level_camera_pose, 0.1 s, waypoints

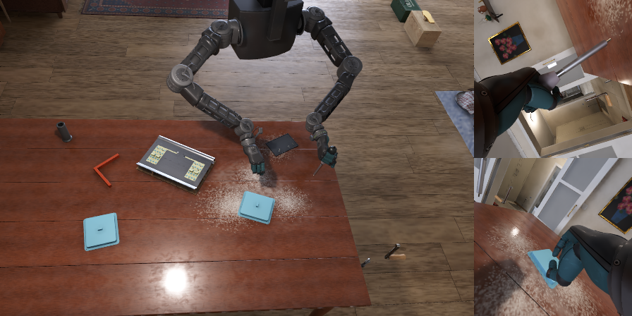R 206 1324 899, 16 91 -39, 33 -42 -84, 2, tips 17 34 106, 18 60 108, 7 43 74, -10 40 66. L 542 1198 885, 81 18 -55, 55 8 83, 0, tips 36 -63 103, 20 -35 70, 6 -33 70, -9 -31 65. Base. Camera 1419, 6 80 59, 100 -8 0
R552831475516591461533458416002t500500500i500500500m500500500r500500500 L636800471581518445555508583000t500500500i500500500m500500500r500500500 B500500500

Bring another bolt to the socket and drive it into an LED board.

R551831475515590460534457416003t500500501m500501499 L625796459579506439562494579000t499499500i501491486m500485492r500488487
